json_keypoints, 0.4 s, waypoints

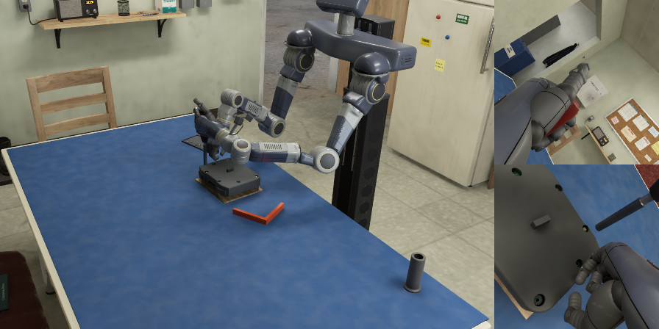R 508 -115 827, -11 -12 -99, 90 41 -15, 4, tips 18 34 106, 18 61 109, 7 43 75, -10 40 66, -21 39 60. L 575 -102 1051, -36 -89 27, -93 32 -19, 0, tips 69 -94 79, 21 -47 90, 5 -36 80, -11 -30 67, -28 -39 73. Base. Camera 1361 1496 1728, -46 -76 -45, -86 51 2
{"right": {"points": [521.1, -100.8, 945.9, 497.6, -120.1, 829.2, 518.8, -110.5, 825.7], "thumb": [17.6, 33.8, 106.0], "index": [17.8, 61.4, 108.7], "middle": [6.5, 43.4, 74.5], "ring": [-9.8, 40.2, 66.2], "little": [-21.1, 39.2, 59.6]}, "left": {"points": [619.2, 5.2, 1019.0, 566.2, -98.6, 1049.1, 584.7, -105.0, 1053.0], "thumb": [68.6, -93.8, 79.0], "index": [21.5, -47.0, 90.0], "middle": [5.2, -36.3, 80.2], "ring": [-10.9, -30.5, 66.7], "little": [-27.5, -39.3, 72.8]}, "base": [0.0, 0.0, 0.000]}

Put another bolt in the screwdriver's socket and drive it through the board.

{"right": {"points": [468.9, -249.2, 944.1, 453.6, -261.3, 825.2, 471.8, -248.7, 823.7], "thumb": [17.6, 34.2, 106.4], "index": [17.8, 59.4, 107.7], "middle": [6.5, 43.4, 74.6], "ring": [-9.8, 40.2, 66.4], "little": [-21.0, 39.4, 59.0]}, "left": {"points": [610.2, -56.7, 1063.0, 556.0, -160.3, 1092.2, 574.7, -166.9, 1096.1], "thumb": [64.8, -95.2, 79.6], "index": [21.5, -45.0, 85.1], "middle": [5.2, -37.0, 73.7], "ring": [-11.2, -31.6, 61.9], "little": [-27.5, -39.4, 70.4]}, "base": [-0.2, 0.2, 0.000]}
